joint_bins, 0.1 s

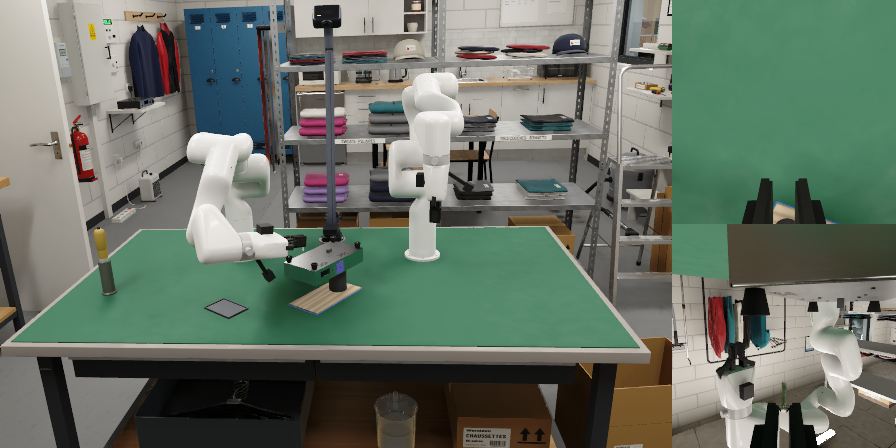R joints 16 43 -15 83 72 115 46, 523 -49 230, -58 81 -12, -81 -58 0, 6. L joints -1 -26 -1 135 -1 71 78, 402 344 270, 0 0 -100, 98 -18 0, 14. Camera 2058 201 797, -94 -8 -32, -8 100 -3

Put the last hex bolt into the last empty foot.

128 133 131 126 133 127 127 0 128 128 128 128 128 128 128 41
